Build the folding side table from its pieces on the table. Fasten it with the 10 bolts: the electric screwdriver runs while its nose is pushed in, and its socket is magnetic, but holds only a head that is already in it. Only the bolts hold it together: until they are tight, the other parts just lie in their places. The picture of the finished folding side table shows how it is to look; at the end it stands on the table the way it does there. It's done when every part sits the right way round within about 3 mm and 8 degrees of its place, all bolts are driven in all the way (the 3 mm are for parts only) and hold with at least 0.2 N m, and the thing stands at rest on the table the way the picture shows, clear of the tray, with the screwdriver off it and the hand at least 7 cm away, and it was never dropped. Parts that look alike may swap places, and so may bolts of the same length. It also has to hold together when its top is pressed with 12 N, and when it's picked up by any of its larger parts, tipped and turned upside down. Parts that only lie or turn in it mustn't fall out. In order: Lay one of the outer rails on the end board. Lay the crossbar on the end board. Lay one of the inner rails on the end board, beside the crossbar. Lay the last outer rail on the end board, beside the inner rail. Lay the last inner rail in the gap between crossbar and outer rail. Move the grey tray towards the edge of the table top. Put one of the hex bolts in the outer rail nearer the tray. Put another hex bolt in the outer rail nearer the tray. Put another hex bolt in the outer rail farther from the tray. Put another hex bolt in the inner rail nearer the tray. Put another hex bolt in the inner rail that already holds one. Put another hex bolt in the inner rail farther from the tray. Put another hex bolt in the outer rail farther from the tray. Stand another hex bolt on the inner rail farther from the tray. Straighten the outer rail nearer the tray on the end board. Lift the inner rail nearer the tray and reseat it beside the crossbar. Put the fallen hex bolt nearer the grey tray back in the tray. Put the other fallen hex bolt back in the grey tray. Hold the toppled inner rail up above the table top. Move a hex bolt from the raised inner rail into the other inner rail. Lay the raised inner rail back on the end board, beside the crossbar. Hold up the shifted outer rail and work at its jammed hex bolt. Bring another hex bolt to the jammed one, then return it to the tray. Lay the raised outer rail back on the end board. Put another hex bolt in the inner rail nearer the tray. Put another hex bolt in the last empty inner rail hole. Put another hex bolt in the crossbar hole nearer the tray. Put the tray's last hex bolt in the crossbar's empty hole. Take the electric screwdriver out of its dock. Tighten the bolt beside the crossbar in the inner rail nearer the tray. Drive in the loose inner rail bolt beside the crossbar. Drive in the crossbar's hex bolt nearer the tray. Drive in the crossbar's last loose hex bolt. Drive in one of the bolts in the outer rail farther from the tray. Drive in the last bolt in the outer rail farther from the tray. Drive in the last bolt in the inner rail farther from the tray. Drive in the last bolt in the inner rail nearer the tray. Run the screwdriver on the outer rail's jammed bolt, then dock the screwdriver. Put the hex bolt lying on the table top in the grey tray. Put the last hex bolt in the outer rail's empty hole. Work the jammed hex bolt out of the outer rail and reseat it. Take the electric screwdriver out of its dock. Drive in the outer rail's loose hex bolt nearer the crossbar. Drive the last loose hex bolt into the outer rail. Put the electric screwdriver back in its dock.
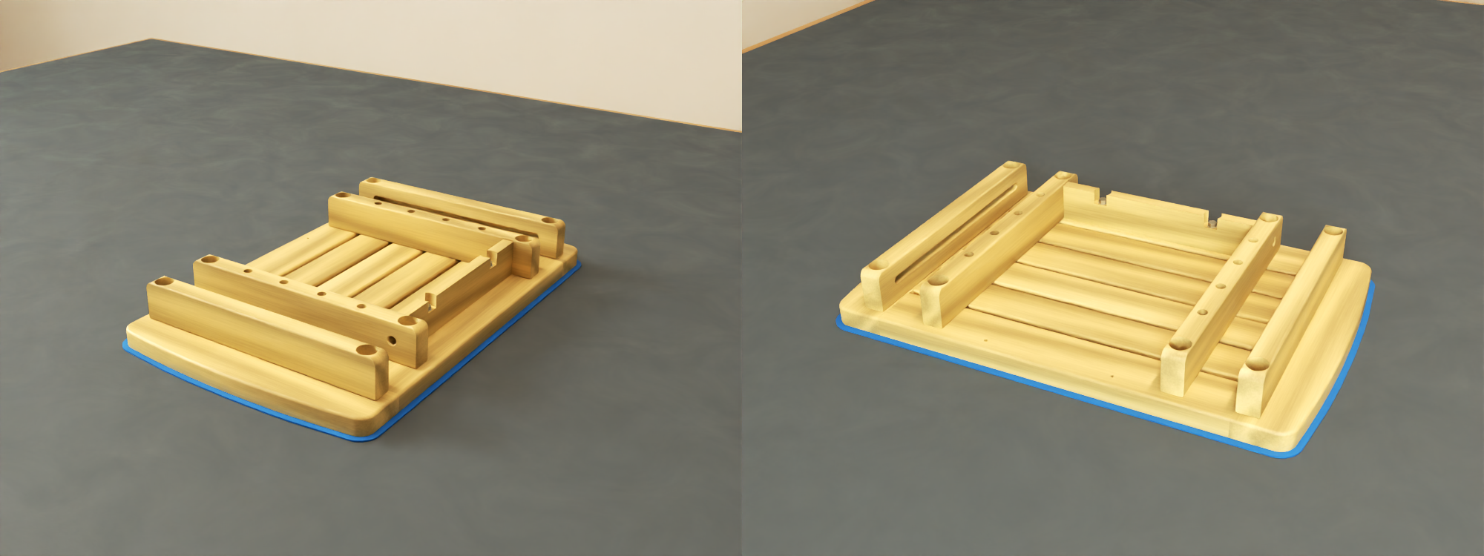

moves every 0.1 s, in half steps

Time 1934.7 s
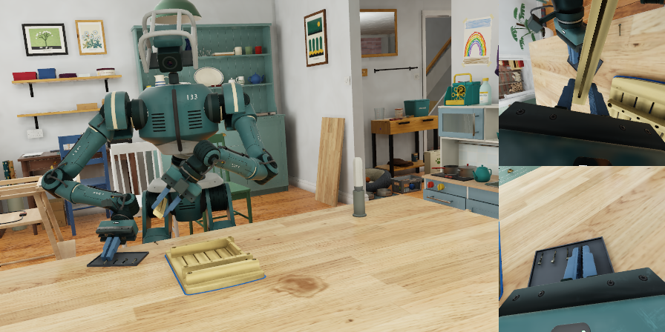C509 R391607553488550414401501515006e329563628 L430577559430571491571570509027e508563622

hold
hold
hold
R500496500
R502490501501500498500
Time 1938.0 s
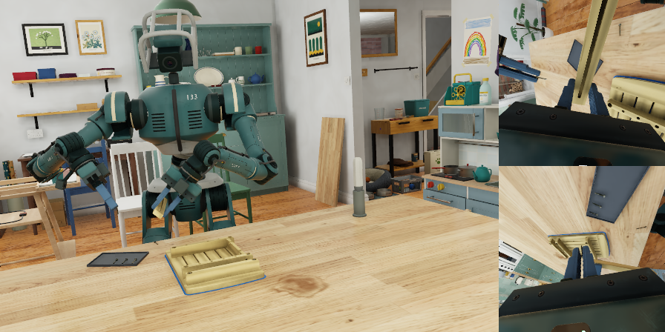C509 R404568548555582482484532594006e327546613 L430577559430571491571570509027e508563622

R526480499534512485500
R527482501532512487500
R529484502534512488500
R530488503533512490500
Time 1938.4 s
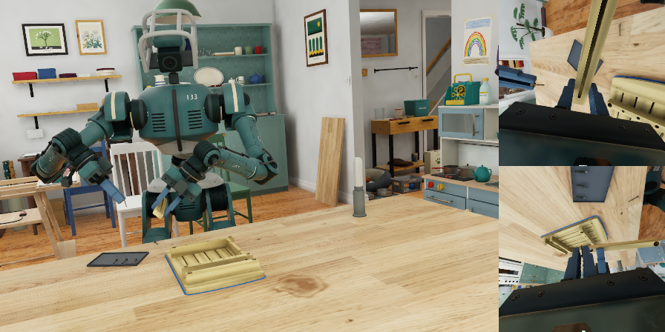C509 R409564548562579497496508600006e334546607 L430577559430571491571570509027e508563622

R532490504532512491500
R534494505530510493500
R534498505521506496500
R532500507512504497500
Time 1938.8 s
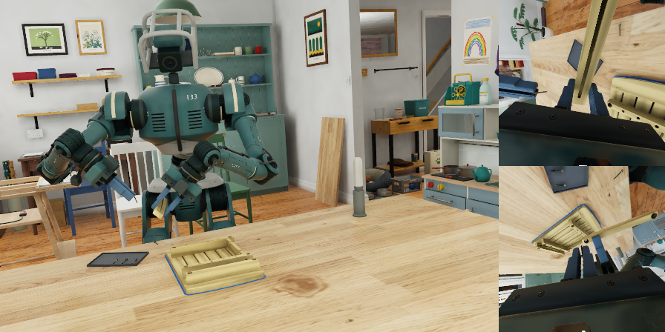C509 R416563549566575508502488599006e340547603 L430577559430571491571570509027e508563622

R528502506
R522504504
R516506505500500500500
R509506504
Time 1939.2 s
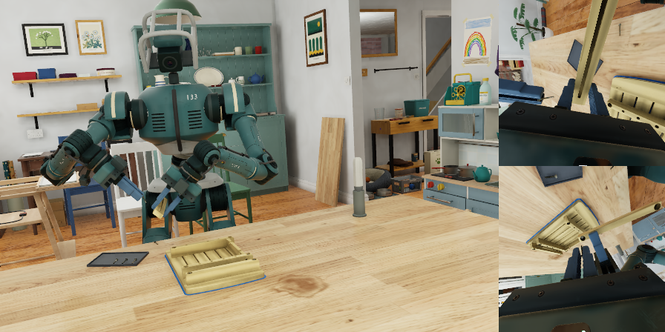C509 R421564550566574510503484599006e343548602 L430577559430571491571570509027e508563622

hold
R502500501
hold
hold
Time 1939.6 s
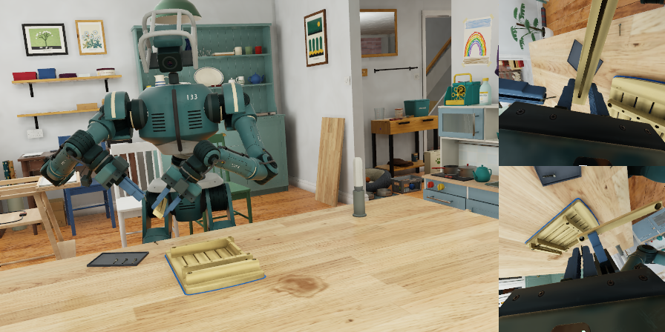C509 R422564551566574510503484599006e343548602 L430577559430571491571570509027e508563622

hold
hold
hold
hold
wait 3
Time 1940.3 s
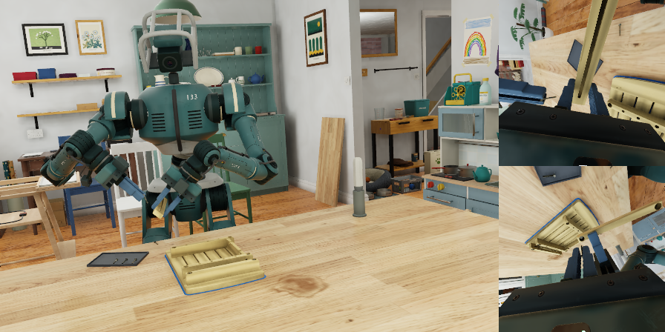C509 R422564551566574510503484599006e343548602 L430577559430571491571570509027e508563622

hold
hold
hold
hold
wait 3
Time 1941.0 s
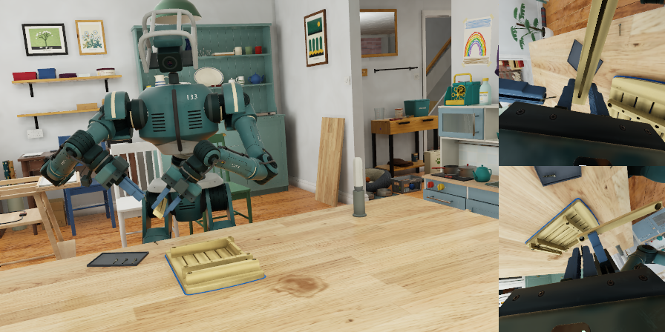C509 R422564551566574510503484599006e343548602 L430577559430571491571570509027e508563622

hold
hold
hold
hold
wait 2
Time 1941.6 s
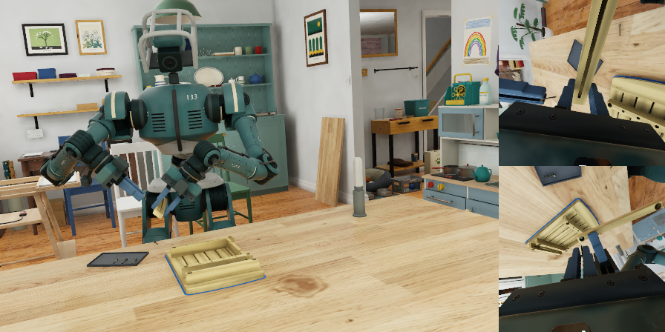C509 R422564551566574510503484599006e343548602 L430577559430571491571570509027e508563622

hold
hold
hold
hold
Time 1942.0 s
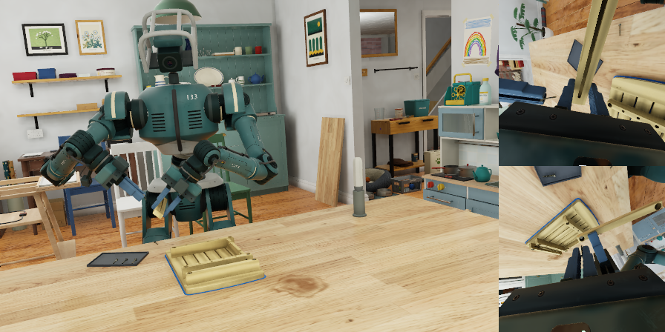C509 R422564551566574510503484599006e343548602 L430577559430571491571570509027e508563622

hold
hold
hold
hold
hold
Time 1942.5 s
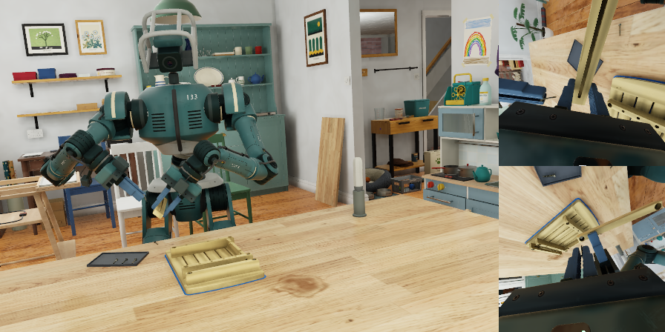C509 R422564551566574510503484599006e343548602 L430577559430571491571570509027e508563622

hold
hold
hold
hold
hold
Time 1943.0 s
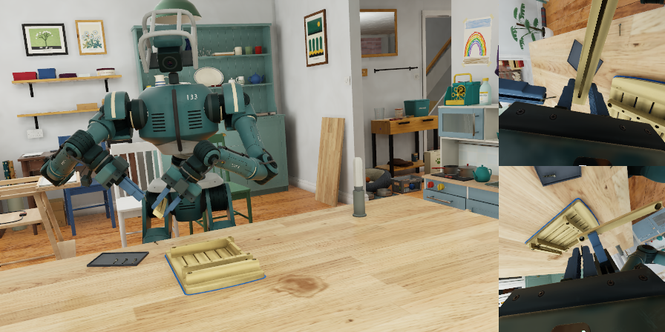C509 R422564551566574510503484599006e343548602 L430577559430571491571570509027e508563622

hold
hold
hold
hold
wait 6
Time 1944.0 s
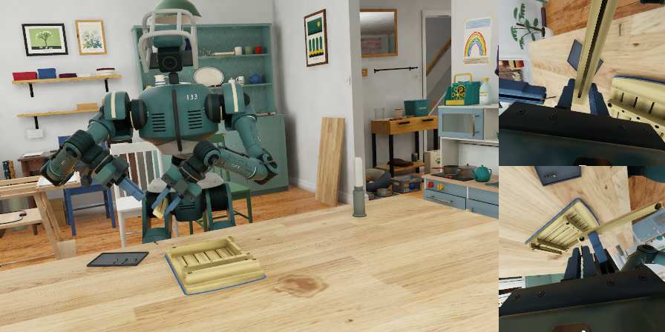C509 R422564551566574510503484599006e343548602 L430577559430571491571570509027e508563622

hold
hold
hold
hold
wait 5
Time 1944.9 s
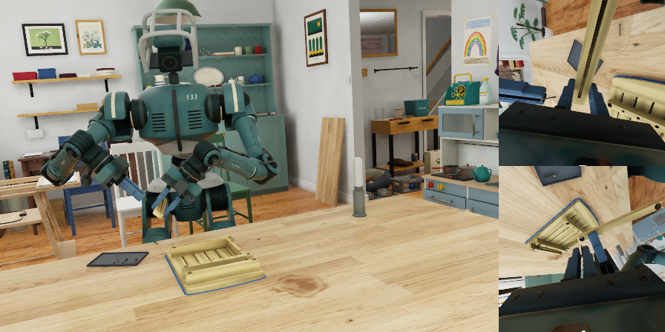C509 R422564551566574510503484599006e343548602 L430577559430571491571570509027e508563622

hold
hold
hold
hold
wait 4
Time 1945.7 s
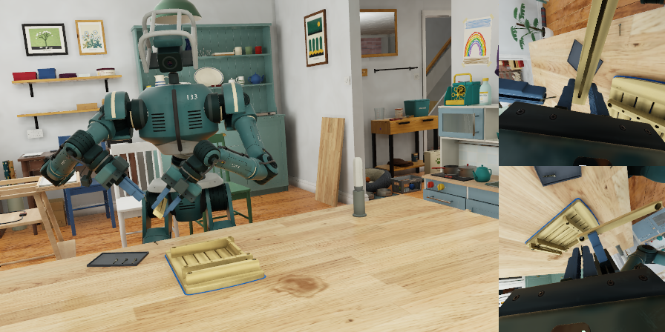C509 R422564551566574510503484599006e343548602 L430577559430571491571570509027e508563622

hold
hold
hold
hold
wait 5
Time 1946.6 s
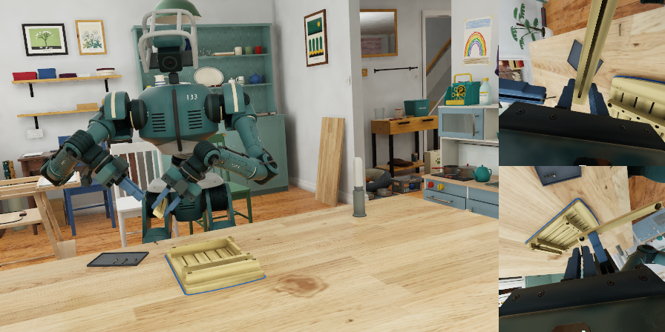C509 R422564551566574510503484599006e343548602 L430577559430571491571570509027e508563622

hold
hold
hold
hold
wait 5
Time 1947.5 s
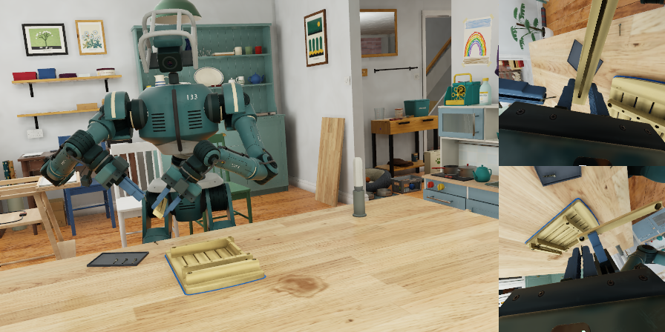C509 R422564551566574510503484599006e343548602 L430577559430571491571570509027e508563622

hold
hold
hold
hold
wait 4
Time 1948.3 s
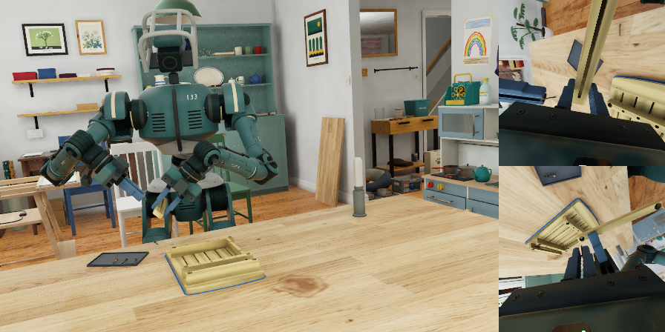C509 R422564551566574510503484599006e343548602 L430577559430571491571570509027e508563622

hold
hold
hold
hold
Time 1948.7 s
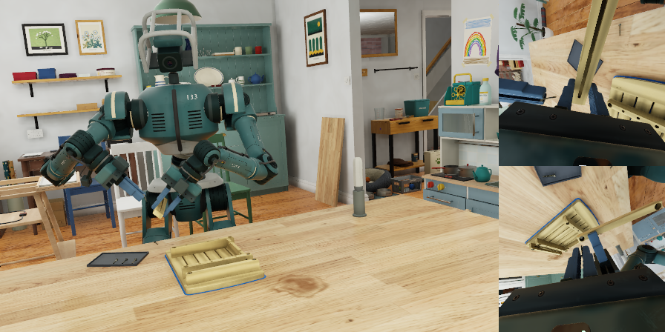C509 R422564551566574510503484599006e343548602 L430577559430571491571570509027e508563622

hold
hold
hold
hold
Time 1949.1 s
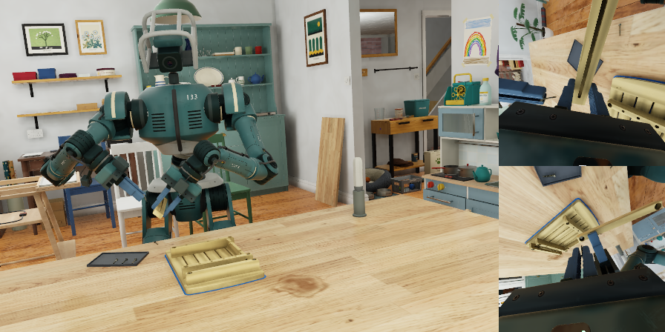C509 R422564551566574510503484599006e343548602 L430577559430571491571570509027e508563622

hold
hold
hold
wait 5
R500500500501500498500
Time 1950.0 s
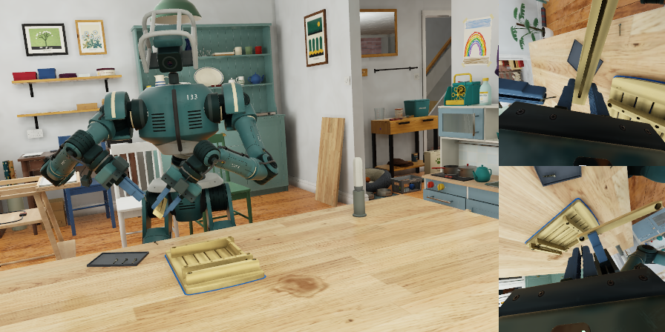C509 R422564551566574510503484599006e343548602 L430577559430571491571570509027e508563622

R502504501502502494500
R506506502501502488500
R509510502501504483500
R513512500500504480500
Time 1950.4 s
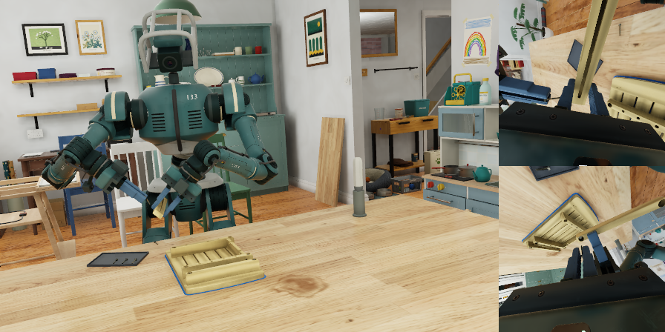C509 R423566551573567509504483598006e342551605 L430577559430571491571570509027e508563622

R512514501501504483500
R510514500501502488500
R507512500
R504508501
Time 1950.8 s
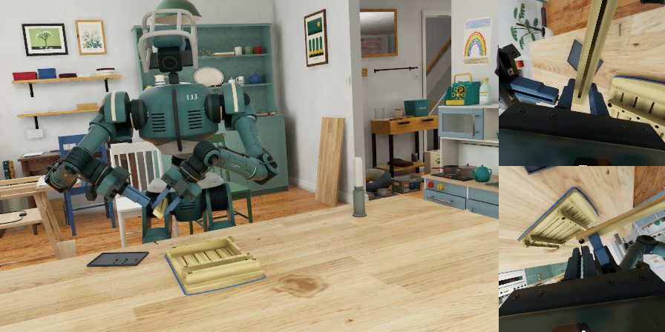C509 R425568551578562508504482598006e343554607 L430577559430571491571570509027e508563622

R503504502
hold
hold
hold
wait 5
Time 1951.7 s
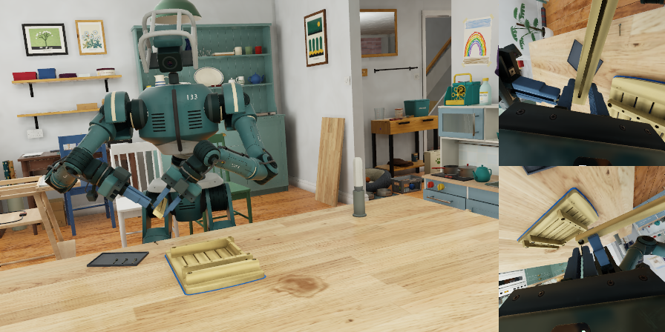C509 R426569551578562508504482598006e343555607 L430577559430571491571570509027e508563622

hold
hold
hold
hold
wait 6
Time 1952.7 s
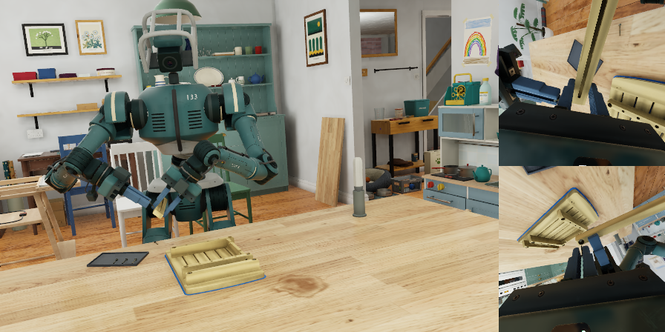C509 R426569551578562508504482598006e343555607 L430577559430571491571570509027e508563622

hold
hold
hold
hold
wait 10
